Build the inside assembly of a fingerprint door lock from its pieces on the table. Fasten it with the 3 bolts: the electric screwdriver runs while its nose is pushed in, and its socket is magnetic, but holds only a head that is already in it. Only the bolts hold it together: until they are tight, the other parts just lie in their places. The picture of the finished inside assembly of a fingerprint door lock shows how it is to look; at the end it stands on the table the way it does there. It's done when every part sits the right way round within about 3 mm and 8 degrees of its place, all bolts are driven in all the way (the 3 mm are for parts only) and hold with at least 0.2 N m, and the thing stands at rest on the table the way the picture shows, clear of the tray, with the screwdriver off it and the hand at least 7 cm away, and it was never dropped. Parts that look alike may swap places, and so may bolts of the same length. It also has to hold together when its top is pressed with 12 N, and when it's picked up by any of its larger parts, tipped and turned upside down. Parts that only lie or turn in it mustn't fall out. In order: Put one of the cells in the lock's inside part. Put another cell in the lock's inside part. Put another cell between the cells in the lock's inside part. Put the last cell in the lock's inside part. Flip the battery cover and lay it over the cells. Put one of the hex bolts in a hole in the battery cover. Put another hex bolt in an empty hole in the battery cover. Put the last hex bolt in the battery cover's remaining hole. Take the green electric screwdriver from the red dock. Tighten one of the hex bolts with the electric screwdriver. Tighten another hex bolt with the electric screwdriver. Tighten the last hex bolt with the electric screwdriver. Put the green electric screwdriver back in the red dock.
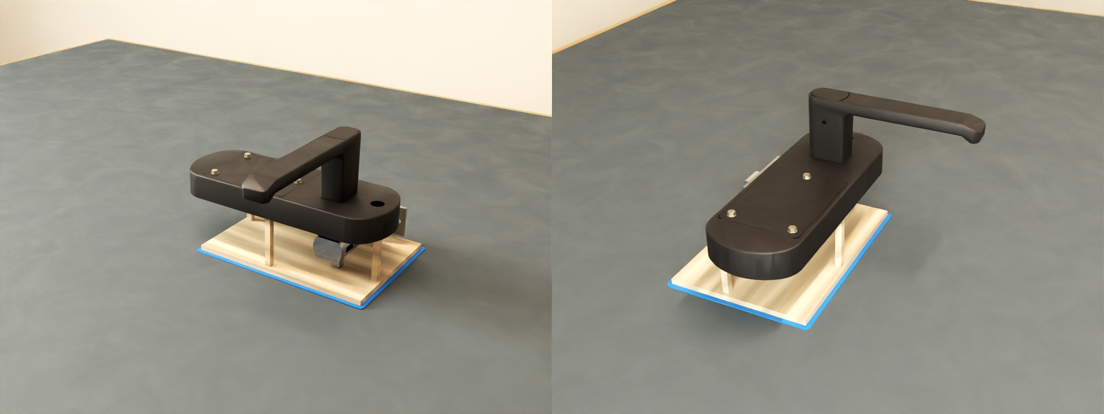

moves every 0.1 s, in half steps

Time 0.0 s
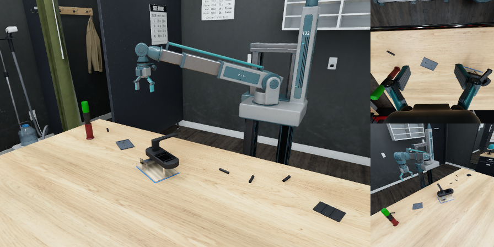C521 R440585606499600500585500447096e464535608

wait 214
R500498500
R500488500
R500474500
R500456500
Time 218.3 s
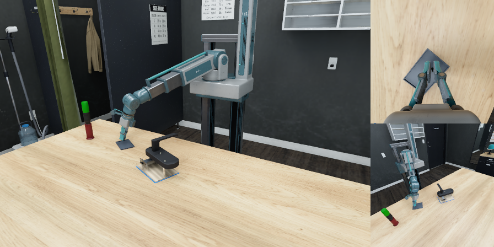C521 R408645580468594509533502594006e446585590

R564430431488476524500
R575430422484472529500
R578432417485470531500
R582436414485470533500
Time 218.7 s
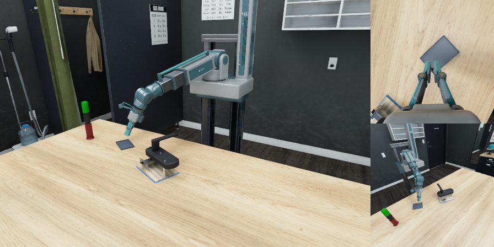C521 R420634568453588497518513598006e463578588

R581438412487470534500
R583440410487470536500
R585440408489470536500
R589444407490472538500
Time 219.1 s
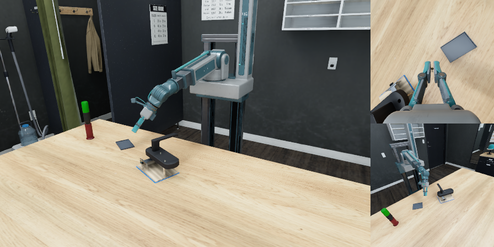C521 R434623553438576482497521598006e483575584

R591448407490472540500
R591454409490474542500
R591456409492474542500
R593460407493476544500
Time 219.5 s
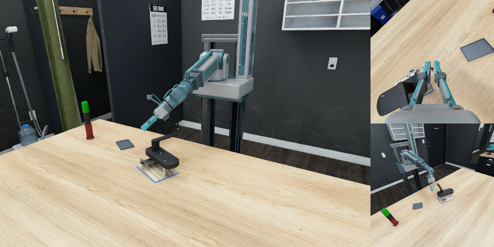C521 R447616540427562470480523595006e501576578

R592462403495478545500
R594468400495480547500
R592476401496482549500
R592490401496482551500
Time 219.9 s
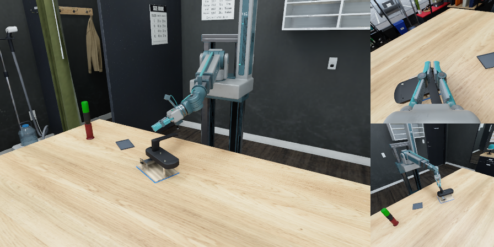C521 R465609522417537458461517591006e518582569

R591504399496484551500
R588524405498486549500
R582546414497490545500
R566564431498492537500
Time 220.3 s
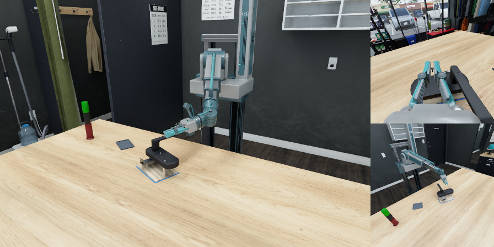C521 R480612506414513450451505587006e531596557

R549576448498494527500
R531576467499496516500
R520568483500498510500
R509554493
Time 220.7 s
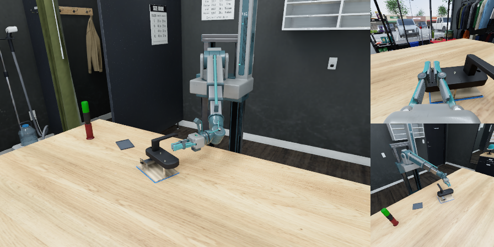C521 R487624499415501448448500585006e537613551

R504538497
R502522500
hold
R500504500
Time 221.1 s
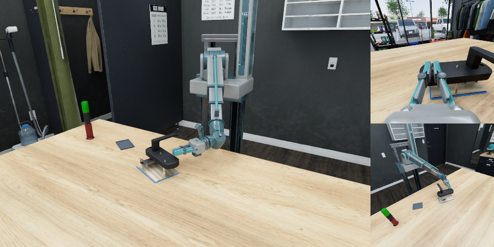C521 R487629499415500448448500585006e537618550

hold
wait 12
R500502500
R500506502
R502508502
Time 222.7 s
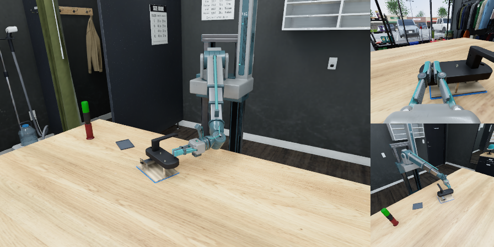C521 R487630499415500448448500585006e537618550

R503510504
R502510502
R500508502
R500508500
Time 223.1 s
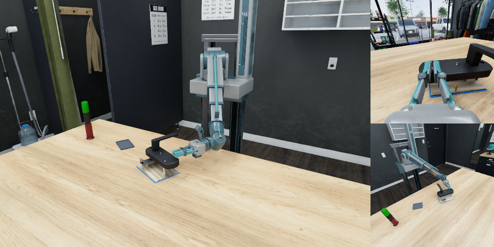C521 R487631499415500448448500585006e537619550

R500506500
R500506500
R500506500
R500506500
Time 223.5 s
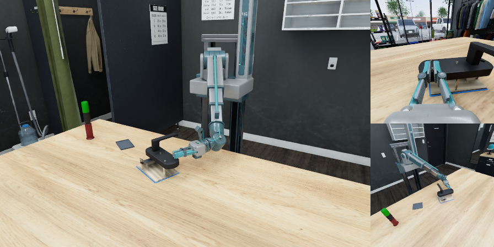C521 R487632499415500448448499585006e537620550

R500506500
hold
R500504500
hold
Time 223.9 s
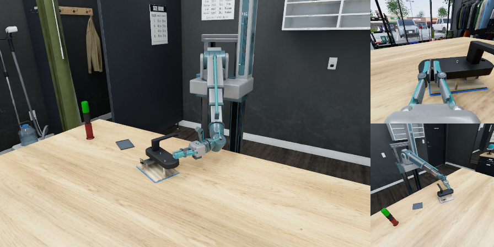C521 R487633499415500448448499585006e537621550

hold
hold
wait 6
R500504500500500498514
R500504500500500498512
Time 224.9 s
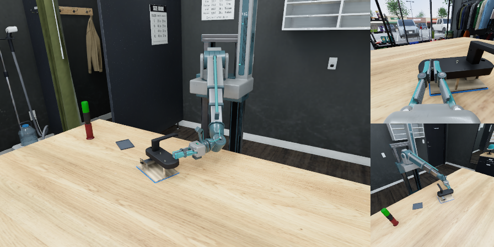C521 R487633499415500448448500585010e537621550

hold
hold
hold
hold
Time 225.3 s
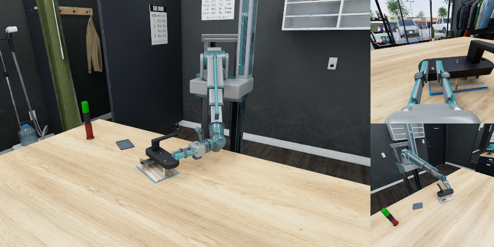C521 R487633499415500448448500585018e537621550

hold
hold
hold
hold
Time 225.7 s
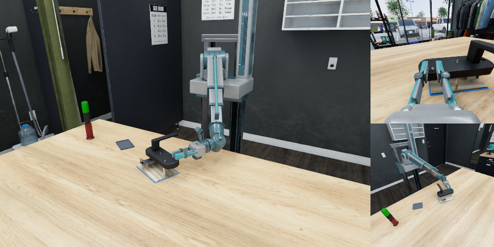C521 R487633499415500448448500585018e537621550

hold
hold
hold
hold
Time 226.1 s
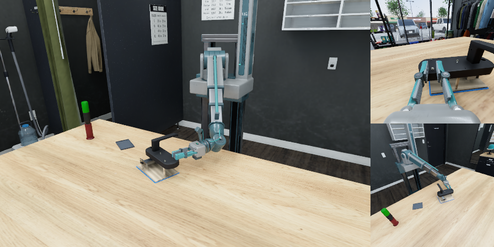C521 R487633499415500448448500585018e537621550

hold
hold
hold
hold
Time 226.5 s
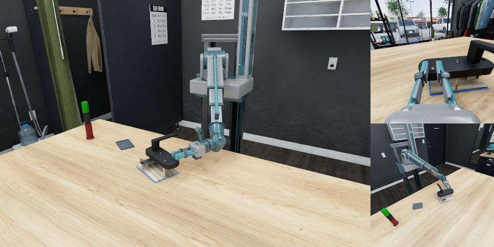C521 R487633499415500448448500585018e537621550

hold
hold
hold
hold
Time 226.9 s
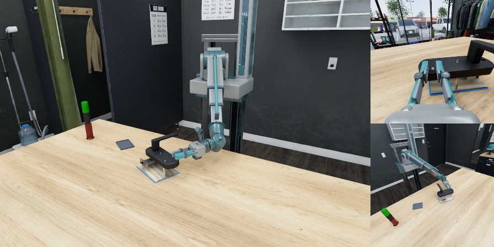C521 R487633499415500448448500585018e537621550

hold
hold
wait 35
R500498500
R500496500
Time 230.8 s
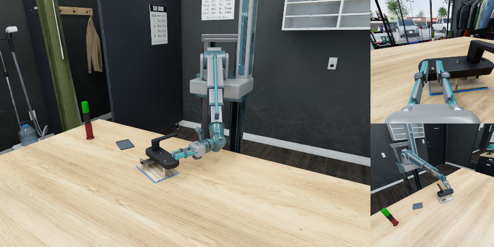C521 R487633499415500448448500585019e537621550

R500488500
R500480500
R495464505502500498500
R489444510501500496540
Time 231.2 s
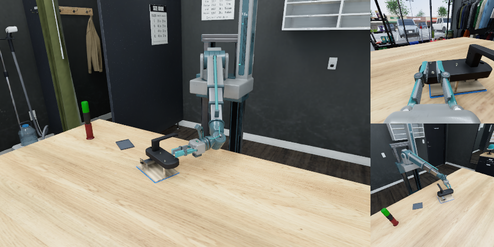C521 R487630499415501448448500585019e537618551

R473426522500500490500
R455412537501500482500
R435410551502502475500
R423416563501502469500
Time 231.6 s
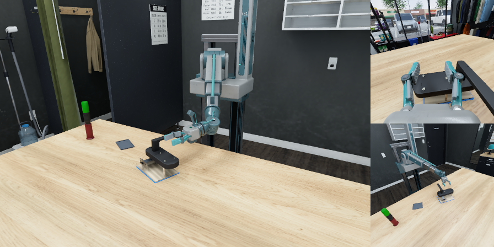C521 R481617504415509448449504586059e532602556

R413428568501502467500
R406436573500502464500
R400444574502504463500
R397448579502506461500
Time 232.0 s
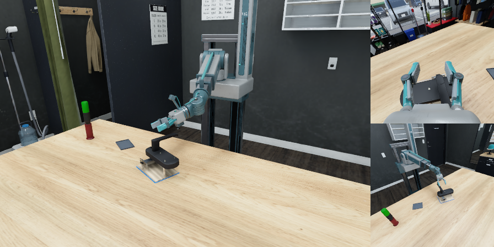C521 R463605517418529451453514587059e518584568

R393456579502506461500
R393460579502506461500
R393464579502508461500
R397466579504508461500
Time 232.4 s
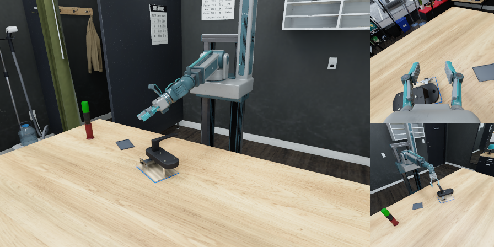C521 R445598531425548454460523589059e501569578

R399468579504510461500
R401472578504510461500
R399476579504512461500
R395478581506512461500
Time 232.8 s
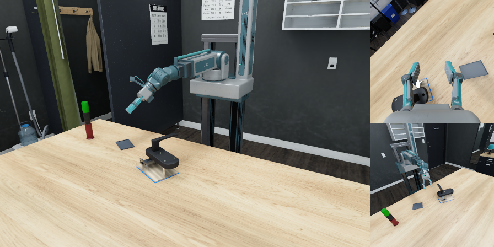C521 R428593544435565460472528592059e482557586

R391478582506514461500
R389480582508514462500
R387480582508514462500
R388482584508516462500
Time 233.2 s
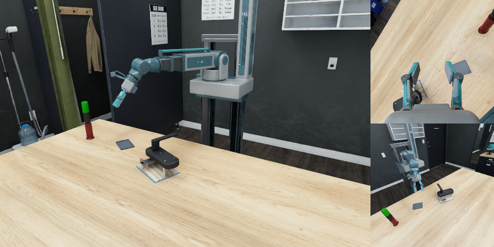C521 R409590558448579468486529595059e460547592

R388484584510516462500
R392486584511518464500
R393490581513518464500
R391490582513518466500
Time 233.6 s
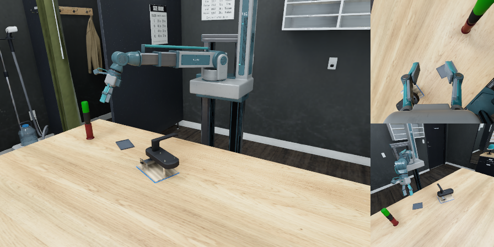C521 R390588572464591478501524597059e435540598

R392494584513518466500
R390498584515518465500
R392500584515520465500
R392500584515520467500
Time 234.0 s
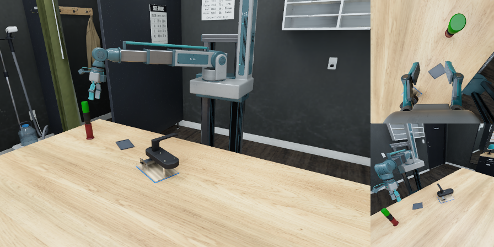C521 R372588586481597488516515598059e409535603

R401502578515518469500
R410506569514516474500
R425510554513514478500
R440516544511512482500
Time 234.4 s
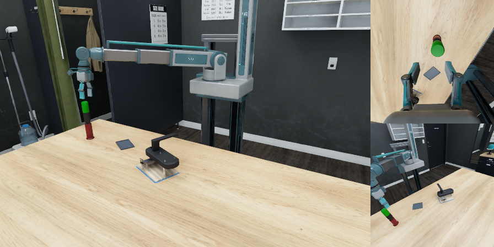C521 R357589597496600497526504596059e385534608

R459518533508508487500
R475520522
R488516512503502495500
hold
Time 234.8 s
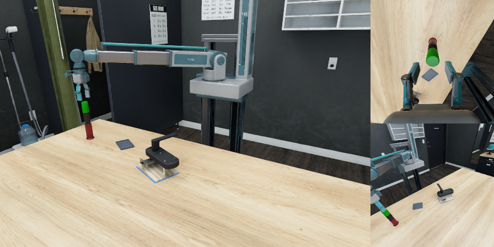C521 R353592601500600500529500596059e377537610

hold
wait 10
R500500500500500500490
R500504500
R500508500
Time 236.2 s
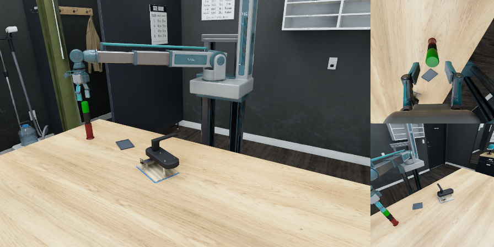C521 R353592601501600500529500596057e376537609

R500520500
R500532500
R500544500
R498552500
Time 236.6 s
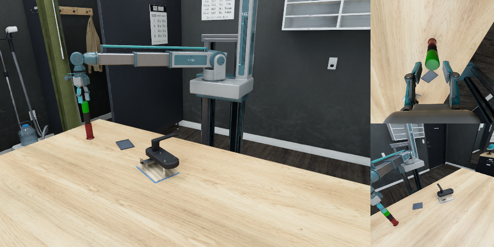C521 R353597601501600500529500596049e376541609

R500550500
R500544500
R500534500
R500524500
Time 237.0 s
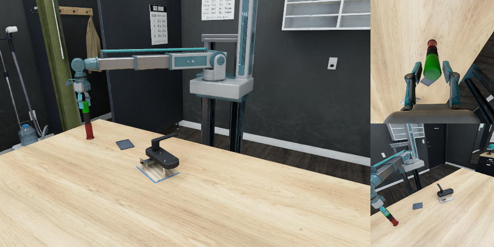C521 R353604601501600500529500596049e376548609

hold
R500504500500500500472
hold
hold
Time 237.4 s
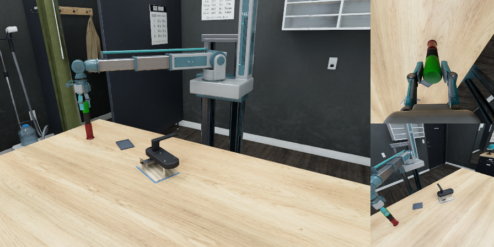C521 R353606601501600500529500596037e376549609

hold
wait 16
R500498500
R500494500
R500486500
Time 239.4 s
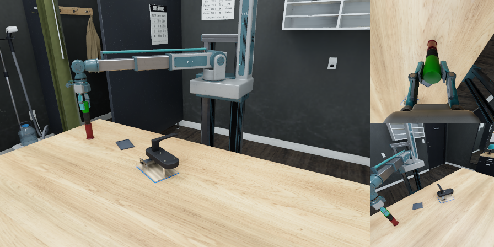C521 R353606601501600500529500596037e376549609

R500472500
R500454502
R502438502
R502428502
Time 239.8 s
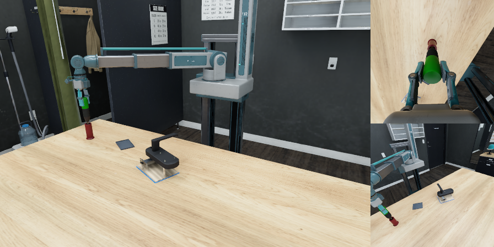C521 R353598601501600500529500596037e376544610

R502424502
R500422502
R500422502
R502422500
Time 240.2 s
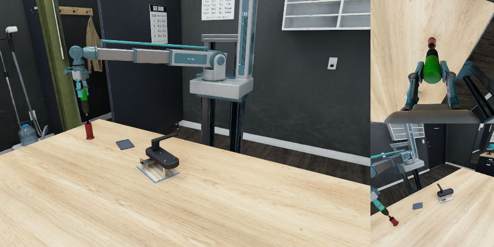C521 R353586601501600500529500596037e376533610

R509426493
R527430478
R552438455
R575444436
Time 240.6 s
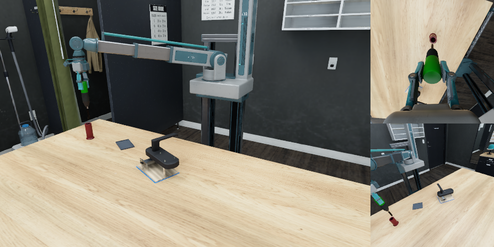C521 R358575597501600500529500596037e379523607

R592450425
R599452422
R601454419
R603458419
